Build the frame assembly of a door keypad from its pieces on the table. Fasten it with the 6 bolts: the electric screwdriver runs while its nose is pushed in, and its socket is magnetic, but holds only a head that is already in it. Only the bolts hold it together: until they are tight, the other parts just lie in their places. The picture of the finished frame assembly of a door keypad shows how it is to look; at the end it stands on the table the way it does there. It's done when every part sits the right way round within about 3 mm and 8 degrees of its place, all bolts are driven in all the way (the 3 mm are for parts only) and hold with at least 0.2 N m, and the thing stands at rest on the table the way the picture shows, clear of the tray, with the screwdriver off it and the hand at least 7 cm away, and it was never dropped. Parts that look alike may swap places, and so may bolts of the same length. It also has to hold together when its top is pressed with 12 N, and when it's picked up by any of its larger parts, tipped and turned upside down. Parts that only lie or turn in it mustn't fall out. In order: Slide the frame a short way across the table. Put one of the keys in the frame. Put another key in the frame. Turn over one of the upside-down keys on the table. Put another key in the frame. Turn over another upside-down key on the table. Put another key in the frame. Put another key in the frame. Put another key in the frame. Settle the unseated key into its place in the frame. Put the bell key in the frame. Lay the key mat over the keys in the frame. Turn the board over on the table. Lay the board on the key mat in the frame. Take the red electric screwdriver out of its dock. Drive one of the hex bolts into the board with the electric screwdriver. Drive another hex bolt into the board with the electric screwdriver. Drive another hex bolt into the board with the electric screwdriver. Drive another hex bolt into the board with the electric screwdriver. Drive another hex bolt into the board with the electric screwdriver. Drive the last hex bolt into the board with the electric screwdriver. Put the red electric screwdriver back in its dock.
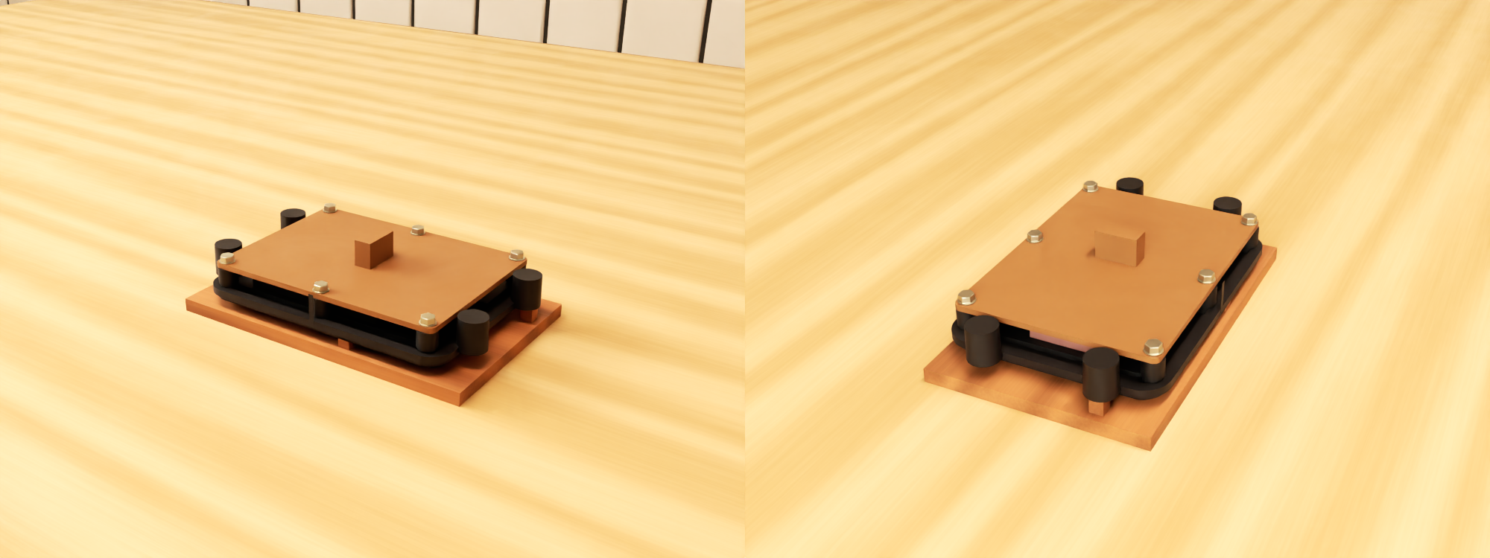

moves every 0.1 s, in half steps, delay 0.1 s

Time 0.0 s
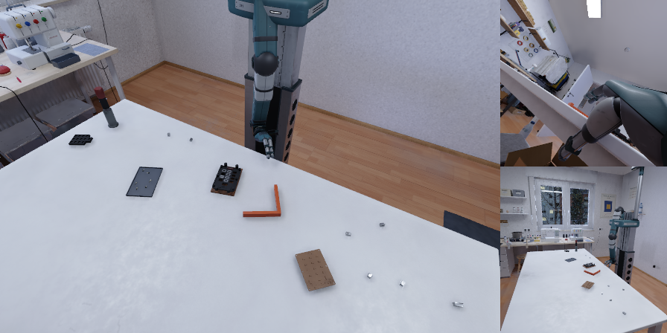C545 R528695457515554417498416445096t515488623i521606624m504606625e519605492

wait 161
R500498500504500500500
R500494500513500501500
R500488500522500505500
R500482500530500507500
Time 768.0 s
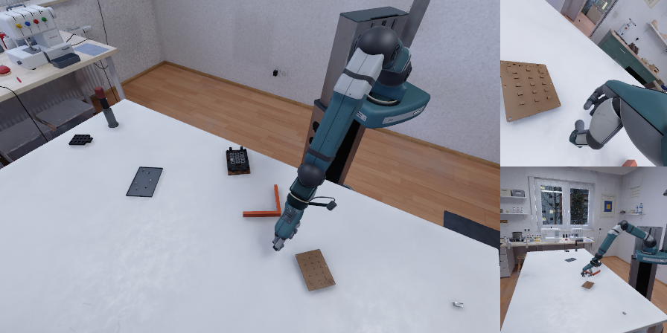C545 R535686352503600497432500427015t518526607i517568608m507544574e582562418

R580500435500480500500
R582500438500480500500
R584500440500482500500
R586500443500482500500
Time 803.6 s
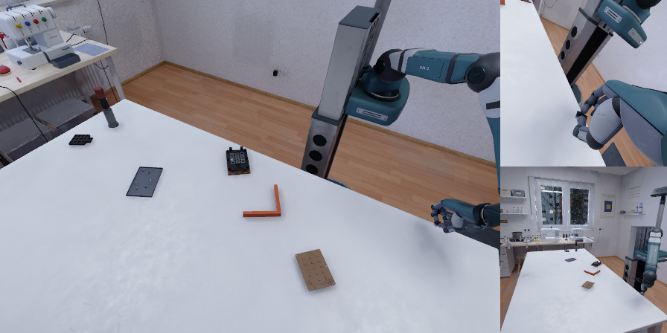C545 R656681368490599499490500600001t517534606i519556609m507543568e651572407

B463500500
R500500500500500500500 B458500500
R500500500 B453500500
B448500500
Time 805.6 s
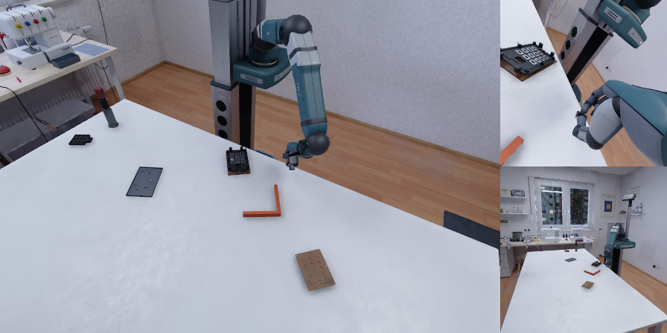C545 R541681435490599499491500600001t518534606i519556609m507543568e537572474

B445500499
B449500499
B454500500
B459500500
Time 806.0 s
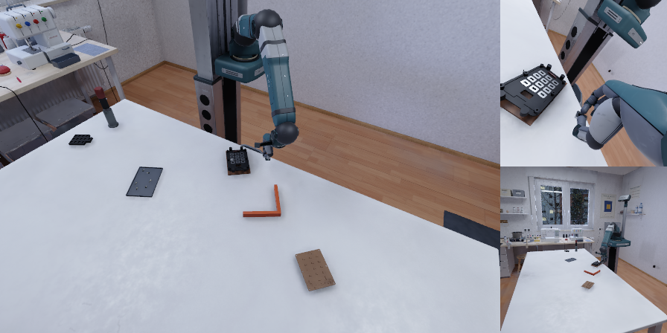C545 R520681448490599499491500600001t518534606i519556609m507543568e516572487

B464500500
B470500500
B476500500
B481500500
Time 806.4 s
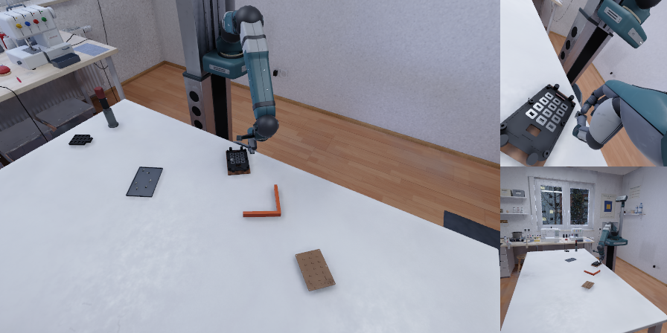C545 R506681456490599499491500600001t518534606i519556609m507543568e502572495

B488500500
B494500500
hold
hold
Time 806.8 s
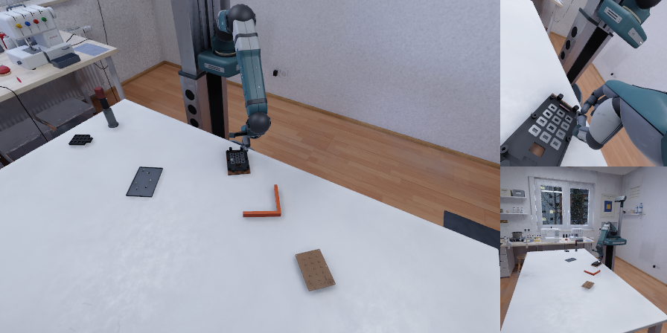C545 R501681459490599499491500600001t518534606i519556609m507543568e497572498

hold
hold
hold
hold
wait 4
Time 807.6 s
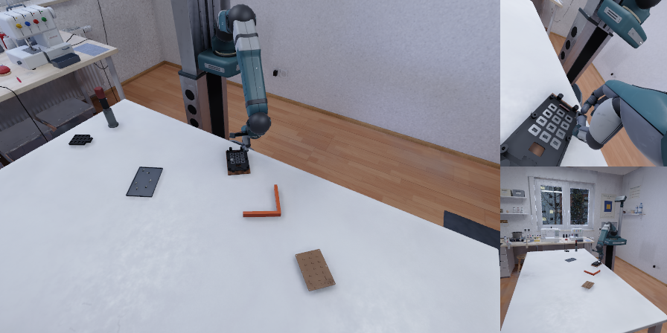C545 R501681459490599499491500600001t518534606i519556609m507543568e497572498

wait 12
Rt501501499
hold
hold
hold
hold
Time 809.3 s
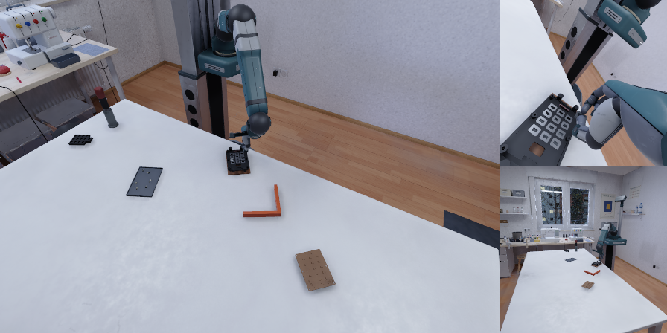C545 R501681459490599499491500600001t518534606i519556609m507543568e497572498

Rt500501499
hold
hold
hold
hold
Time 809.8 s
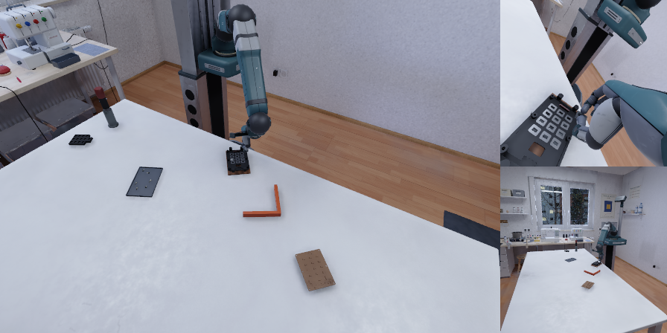C545 R501681459490599499491500600001t518534606i519556609m507543568e497572498

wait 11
Ri500497498
hold
hold
hold
hold
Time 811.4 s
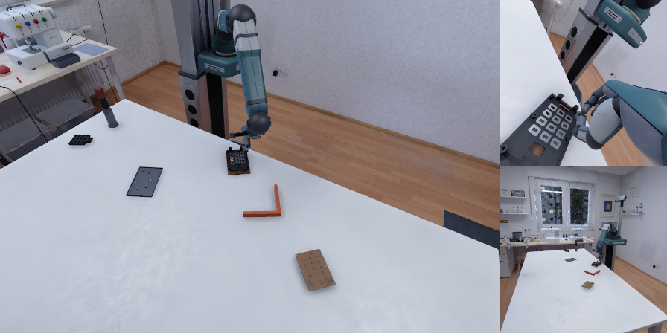C545 R501681459490599499491500600001t518534607i519556608m507543568e497572498

hold
hold
hold
hold
hold
hold
hold
hold
Ri500498499
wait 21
Rt499501499
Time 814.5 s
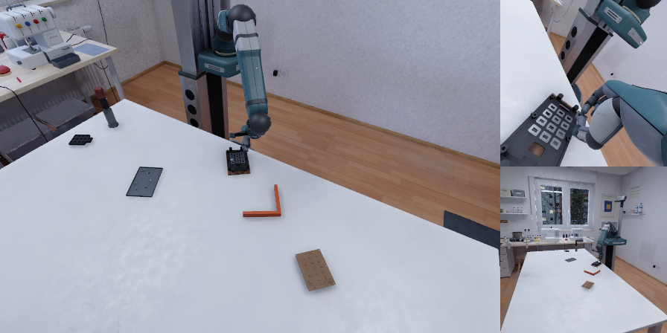C545 R501681459490599499491500600001t518534607i518556608m507543568e497572498

hold
hold
hold
hold
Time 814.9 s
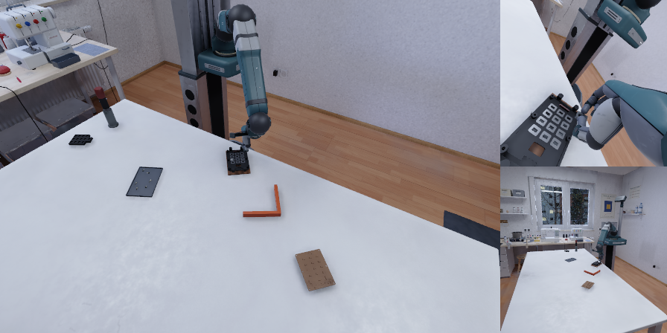C545 R501681459490599499491500600001t517534606i518556608m507543568e497572498

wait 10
Rt501502499
hold
hold
hold
hold
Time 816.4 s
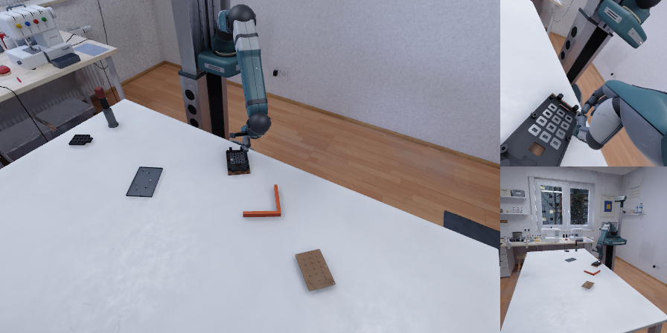C545 R501681459490599499491500600001t518534607i518556608m507543568e497572498

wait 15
Rt500502498
hold
hold
Rt500501499
hold
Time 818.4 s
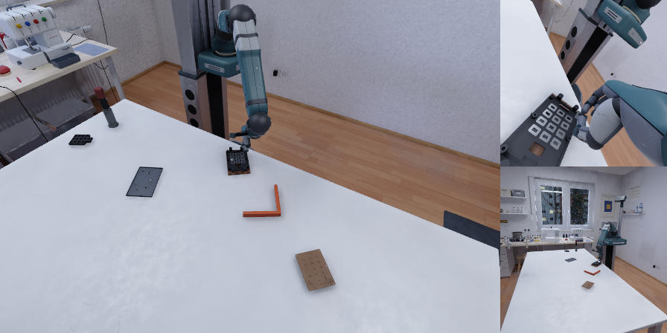C545 R501681459490599499491500600001t517534606i518557608m507543568e497572498

hold
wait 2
R499500498
R492502482500502500500
R484504463500504500500
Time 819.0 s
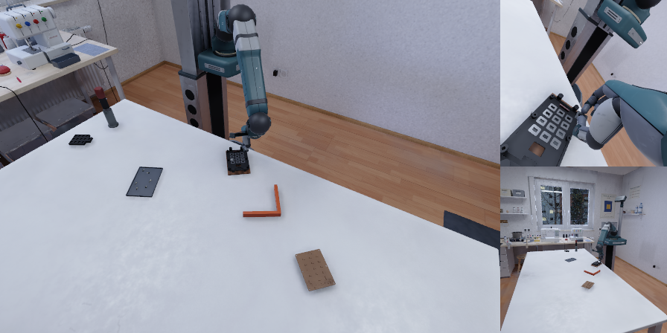C545 R501681459490599499491500600001t517534606i518557608m507543568e497572498

R480508448500506500500
R480510441500506500500
R482512447499506498500
R486514456
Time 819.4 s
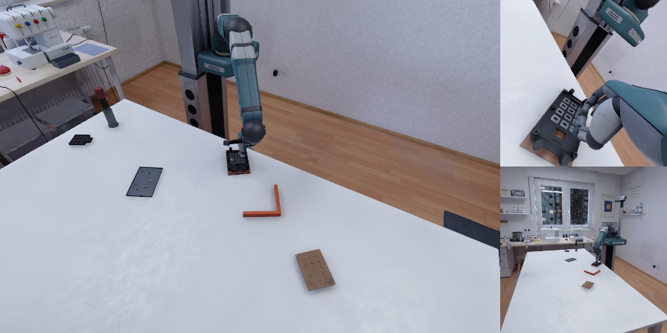C545 R497682449490600500495499600001t517534606i518557608m507543568e494582494

R494522474
R499528492
R500518500
hold
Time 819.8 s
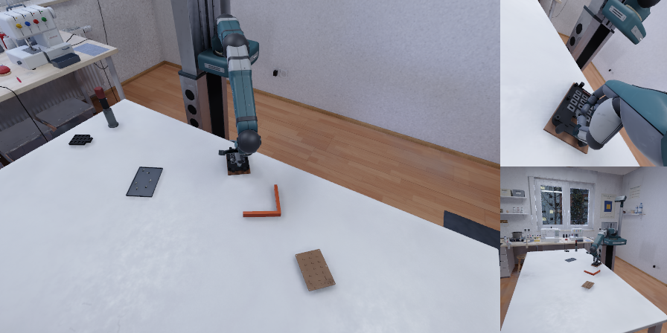C545 R495687443491600500497499600001t517534606i518557608m507543568e492593491

hold
hold
hold
hold
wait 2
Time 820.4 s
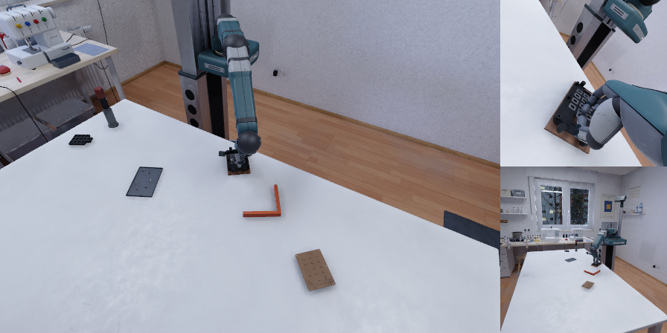C545 R495687443491600500497500600001t517534606i518557608m507543568e492593491

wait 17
R500502500
R501502497
R501504497
R500506500
R500506500
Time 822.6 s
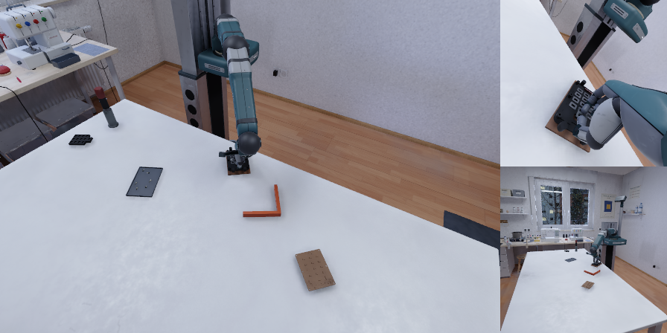C545 R495688442491600500497500600001t517534606i518557608m507543568e492594491

R500504500
R500502500
R499502498500502500500
hold
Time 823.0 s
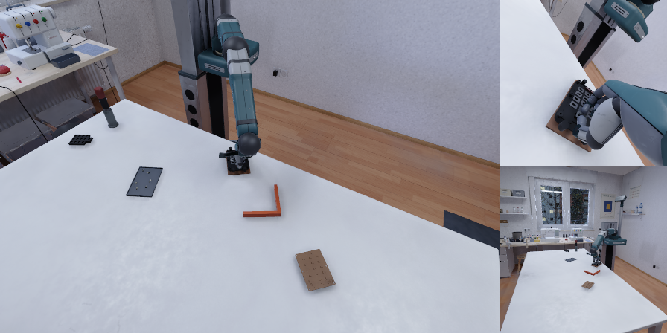C545 R495689442491600500497500600001t517534606i518557608m507543568e492595491

R501500502500500500500
R503500501
R503500501
hold
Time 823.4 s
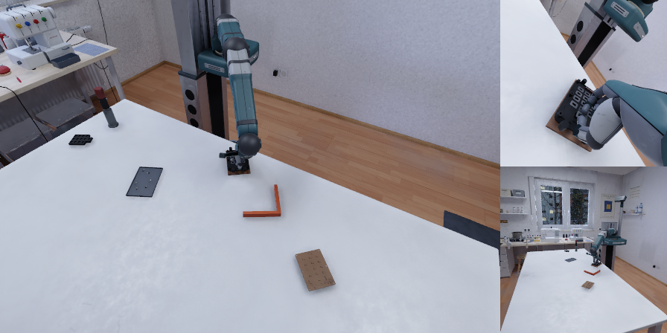C545 R495689442491600500497500600001t517534606i518557608m507543568e492595491

hold
R498500501
R498502501
R498502501
hold
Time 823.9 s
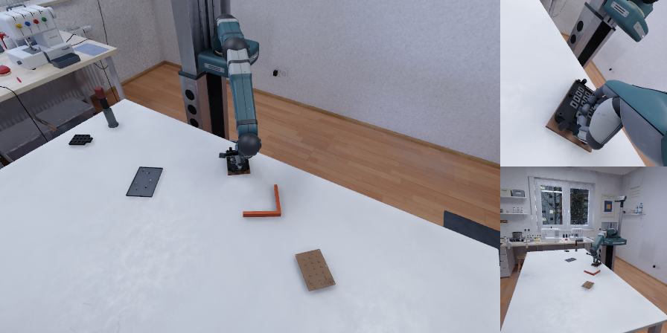C545 R495689442491600500497500600001t517534606i518557608m507543568e492595491

R499500498
hold
hold
R502500499
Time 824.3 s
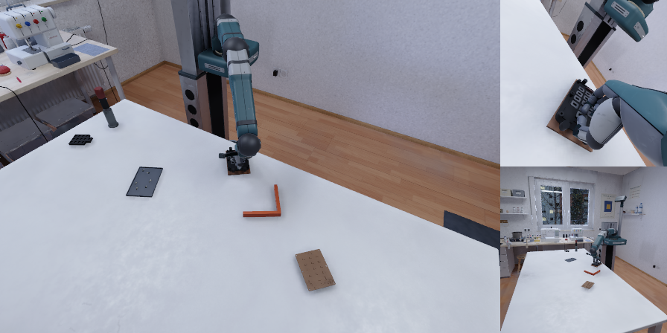C545 R495689442491600500497500600001t517534606i518557608m507543568e492596491

hold
R503502501
R501502502
hold
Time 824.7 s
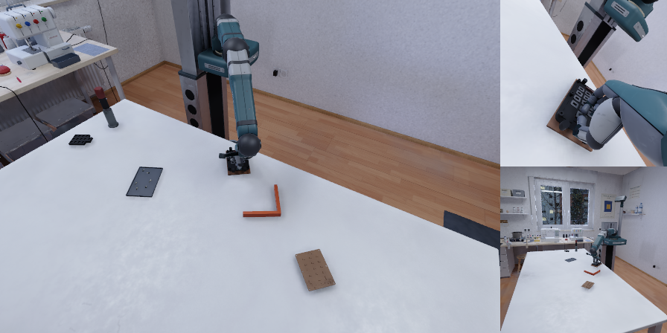C545 R495690442491600500497500600001t518534606i518557608m507543568e492596491

hold
R500502500
hold
hold
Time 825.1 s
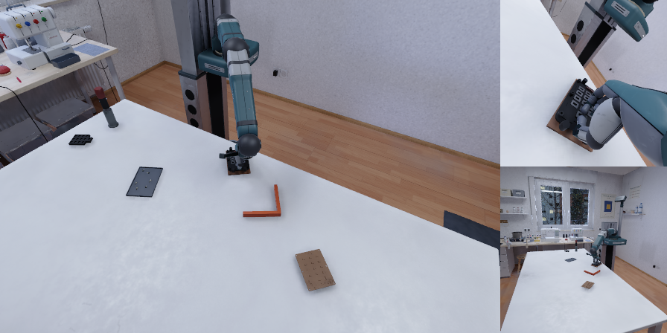C545 R495690442491600500497500600001t518534606i518557608m507543568e492596491

hold
hold
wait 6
R499500498
hold
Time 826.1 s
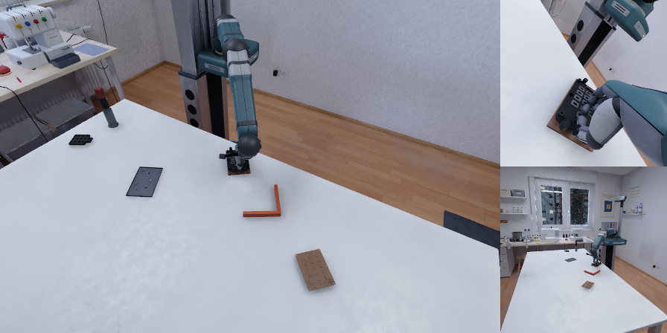C545 R495690442491600500497500600001t518534606i518557608m507543568e492596491

R502500499
R503500501
hold
R501500502
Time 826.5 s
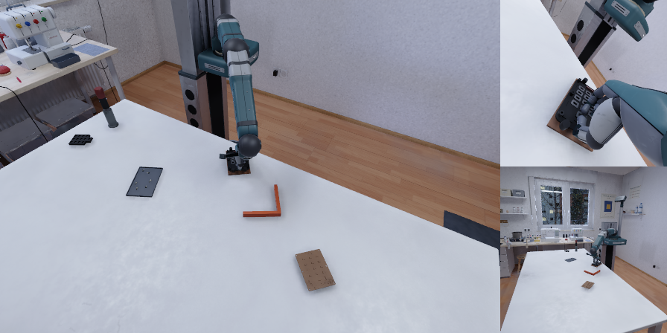C545 R495690442491600500497500600001t518534606i518557608m507543568e492596491

R499500503
hold
R498500501
hold
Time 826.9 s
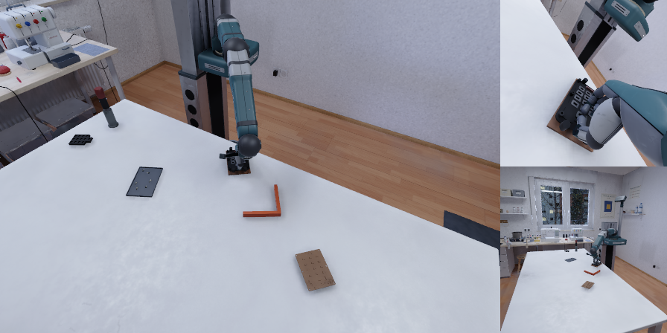C545 R495690442491600500497500600001t518534606i518557608m507543568e492596491

R497500499
R499500498
R500502500
R502502499
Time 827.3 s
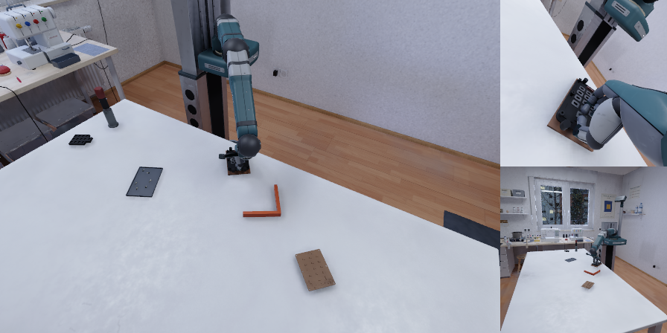C545 R495690442491600500497500600001t517534606i518557608m507543568e492596491

hold
R503500501
hold
R500500500
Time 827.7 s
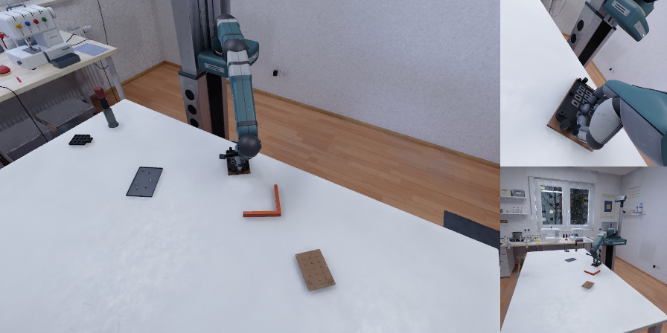C545 R495690442491600500497500600001t518534606i518557608m507543568e492596491

Ri500498499
R498500501t500501500i500499500
Rt500498500i500502500
Rt500496500i500504500
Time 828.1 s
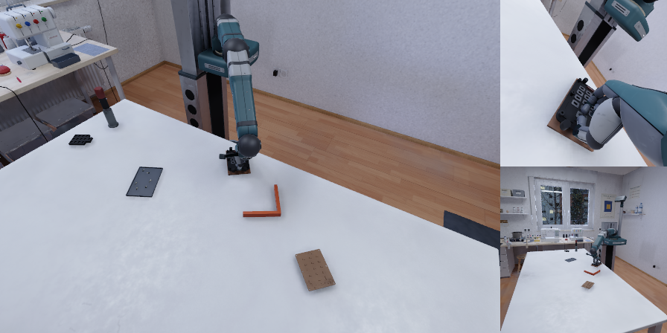C545 R495690442491600500497500600001t517534606i518557608m507543568e492596491

Rt500496500
Rt500499500i499503500
hold
hold
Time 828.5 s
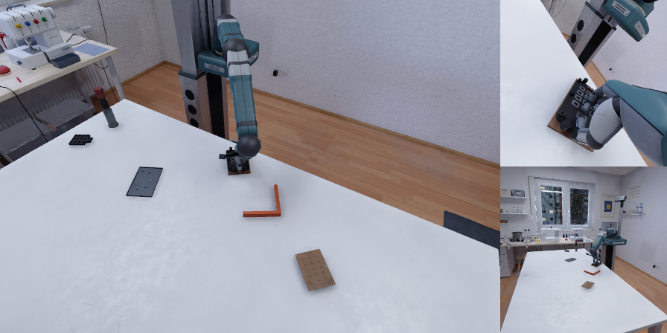C545 R495690442491600500497500600006t517530606i518560608m507543568e492596491

Ri500501500
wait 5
Rt500501500i500499500m500500503
R502498499t500505500i500495500m499500506
R504496498
R504496498t500504500
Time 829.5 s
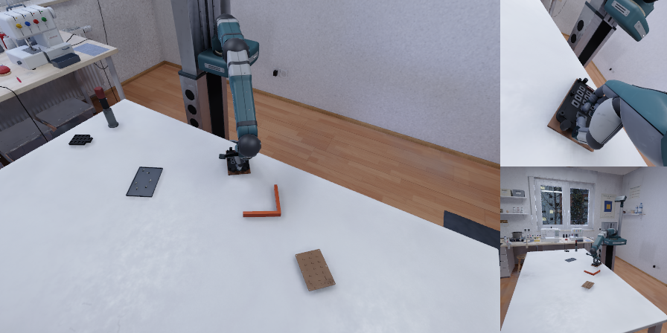C545 R495690442491600500497500600004t517532606i518560608m507543571e492596491

Rt500502500i500498500
Rt500502500
Rt500497499i500499499
Rt501500499i501497498m500500499
R499502498m500500497
